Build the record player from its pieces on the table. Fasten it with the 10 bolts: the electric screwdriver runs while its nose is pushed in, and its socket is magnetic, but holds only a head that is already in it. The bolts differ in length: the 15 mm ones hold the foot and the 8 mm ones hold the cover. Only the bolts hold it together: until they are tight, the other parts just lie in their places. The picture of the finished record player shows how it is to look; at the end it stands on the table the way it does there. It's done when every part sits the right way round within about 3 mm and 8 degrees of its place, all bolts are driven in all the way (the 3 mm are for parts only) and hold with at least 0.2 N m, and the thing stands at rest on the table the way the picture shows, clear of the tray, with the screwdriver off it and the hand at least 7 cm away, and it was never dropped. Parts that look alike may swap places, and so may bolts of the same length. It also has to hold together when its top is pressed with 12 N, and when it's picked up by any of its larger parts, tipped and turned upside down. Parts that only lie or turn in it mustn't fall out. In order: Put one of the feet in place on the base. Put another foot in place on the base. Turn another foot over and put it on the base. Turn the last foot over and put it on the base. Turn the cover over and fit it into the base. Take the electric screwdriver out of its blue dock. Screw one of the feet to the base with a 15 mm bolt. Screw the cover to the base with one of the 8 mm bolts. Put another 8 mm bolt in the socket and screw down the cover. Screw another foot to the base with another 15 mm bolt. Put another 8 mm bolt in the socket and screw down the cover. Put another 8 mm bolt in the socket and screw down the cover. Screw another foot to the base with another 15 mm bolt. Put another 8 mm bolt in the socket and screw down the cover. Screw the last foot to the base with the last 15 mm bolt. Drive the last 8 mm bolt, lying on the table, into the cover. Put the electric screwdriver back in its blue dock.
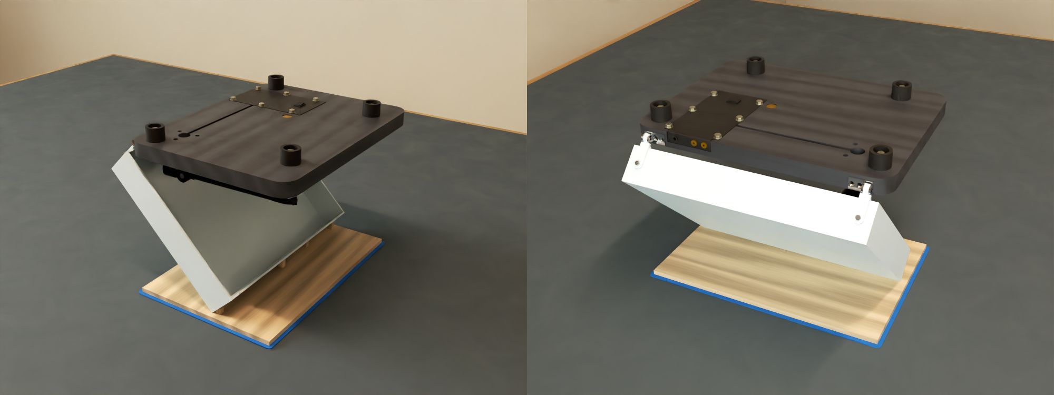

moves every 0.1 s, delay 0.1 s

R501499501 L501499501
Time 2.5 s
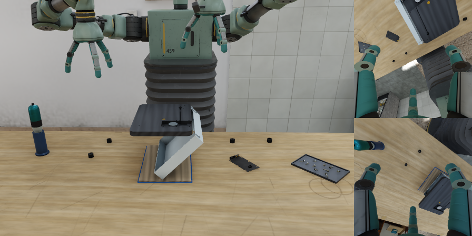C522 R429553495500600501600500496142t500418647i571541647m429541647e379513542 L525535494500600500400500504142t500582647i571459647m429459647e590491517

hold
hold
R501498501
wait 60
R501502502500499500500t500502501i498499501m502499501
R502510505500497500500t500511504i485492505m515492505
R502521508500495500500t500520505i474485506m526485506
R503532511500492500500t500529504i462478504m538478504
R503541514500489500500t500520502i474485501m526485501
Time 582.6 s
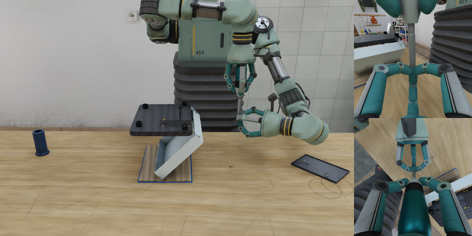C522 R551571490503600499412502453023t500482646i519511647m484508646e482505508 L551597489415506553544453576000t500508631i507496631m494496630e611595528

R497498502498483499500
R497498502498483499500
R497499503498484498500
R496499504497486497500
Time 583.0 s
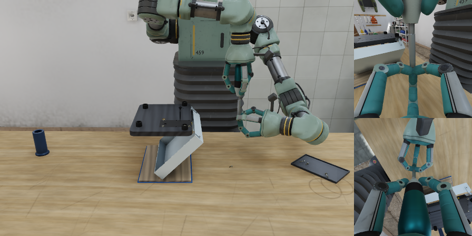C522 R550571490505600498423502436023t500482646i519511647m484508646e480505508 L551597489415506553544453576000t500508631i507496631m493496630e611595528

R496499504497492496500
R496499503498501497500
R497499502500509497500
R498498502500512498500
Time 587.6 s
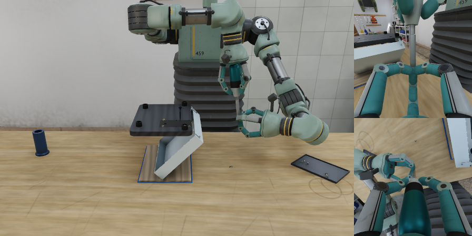C522 R549571491513599490449515585023t500482646i519511647m484508646e472515506 L551598489415506553544453576000t500508631i507496631m493496630e611596528

R499499501502518498500
R499499502502518498500
R499499502502517499500
R499499502502517499500
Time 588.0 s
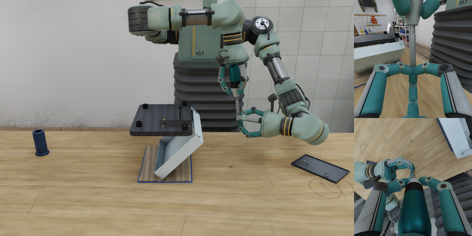C522 R550572491513599489469514594023t500482646i519511647m484508646e472517506 L551598489415506553544453576000t500508631i507496631m493496631e611596528

R499499501502517499500
R499499501502517498500
R499499501502517498500
R499499502502517498500
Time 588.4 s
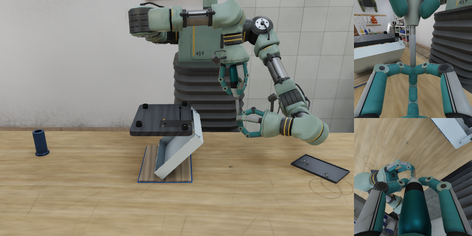C522 R550572491512599489489512599023t500482646i519511647m484508646e472518506 L551598489415506553544453576000t500508631i507496631m493496631e611596528

R499499502501516499500
R499497502501511499500
R499495502
R499491501
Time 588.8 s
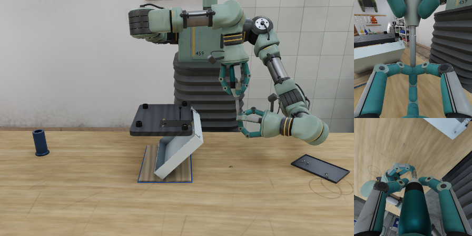C522 R550572491512599488506511599023t500482646i519511647m484508646e472518506 L551598489415506553544453576000t500508631i507496631m493496631e611596528

R499488501
R500485501
R500485502 L499498502m503502499
L499498502t500497498i496502497m504502498
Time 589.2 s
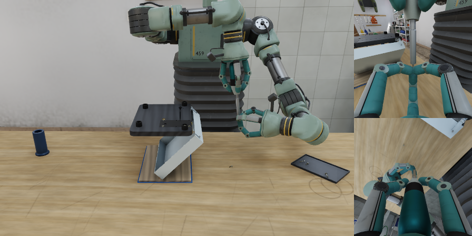C522 R550568491512599488506511599023t500482646i519511647m484508646e473516506 L551597489415506553544453576000t500508631i507496631m493496631e611596528

R499499501 Li496503497
Lt500496498i495503496m505503497
L499499501i494504496
Lt500495498
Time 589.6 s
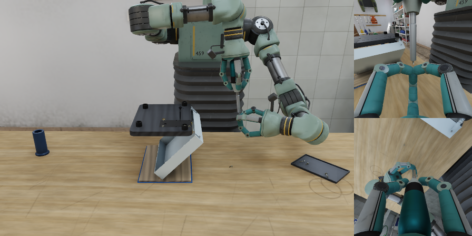C522 R550568491512599489506511599023t500482646i519511647m484508646e473516506 L551597489415506553544453576000t500508631i506496631m494497631e611596528

Lm506503497
hold
Li494503496m506503496
Lt500495497
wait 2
Ri465480473 Lm506504496
hold
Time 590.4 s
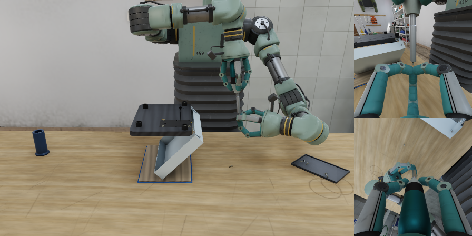C522 R550568491512599489506511599023t500482646i519511647m484508646e473516506 L551597489415506553544453576000t500507632i506497632m494497631e611596528

hold
hold
hold
hold
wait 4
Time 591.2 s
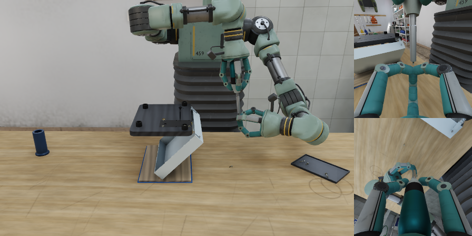C522 R550568491512599489506511599023t500482646i519511647m484508646e473516506 L551597489415506553544453576000t500507632i506497632m494497631e611596528

Rm532486477
hold
R497493500 L504500499
R494486498500501500500 L512502494
R484481491501504501500 L519502489496500499500
R473480483502509502500 L522502486489499497500
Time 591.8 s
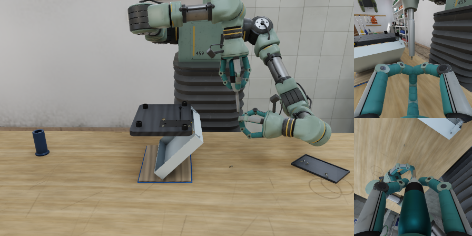C522 R548565490512599489507510599023t500482646i519511647m484508646e472514507 L554598487415506553544454577000t500507632i506497632m494497631e613593526

R466483478503511502500 L523500485483499496500t500496498m505503497
R465486477504511502500 L523498485479500495500t500496497m506504496
R467488479503510502500 L523497485478501494500t500495497
R469490480503509502500 L522496486477501494500m507504496
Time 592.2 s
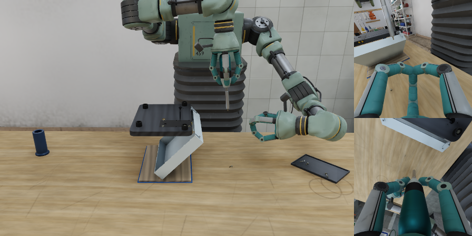C522 R537561482508599492520507598023t500482646i519511647m484508646e465510509 L563599481416522549542469585000t500507632i506497632m494497631e620586522

R469491481503509503500 L523496486477502493500t500496497m506503496
R469491480503509503500 L523496486477502493500t500499499i498501498m502501499
R470490480502509502500 L523497485477504493500t500502500i501499500m499499500
R471491481502509502500 L523499485478504493500i501499501m499499501
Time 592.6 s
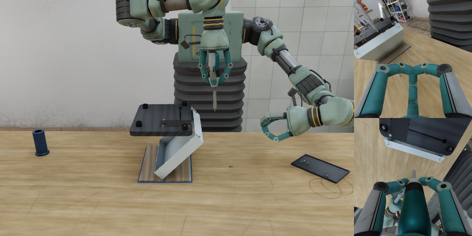C522 R526558474504600495530504595023t500482646i519511647m484508646e461508510 L571599475420541543543490590000t500508632i507496632m494496632e626578520

R472491481502509502500 L523500485478505493500t500503500i502499500m498499501
R472492482503508502500 L523501485478505492500t500501500i501499500
R475493484502508502500 L523501485478506492500t500502500i502499500m498499500
R479495488502507502500 L522502486479507491500t500501500i501499500
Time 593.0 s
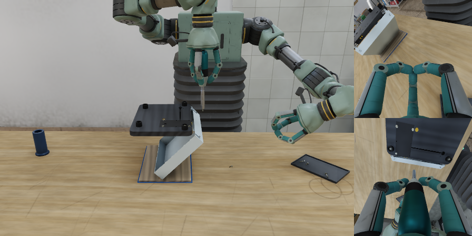C522 R517556467502600497539502592023t500482646i519511647m484508646e459506511 L579600469426558534548510587004t500510632i508495632m492495633e631572519

R483497491502507502500 L521503487480508491500i501499500
R486499492502505501500i466479473 L519504488480508490500
R487501494501504501500 L519504488480509490500
R489502495 L519505488481509490500t500501500i501500500m499499500
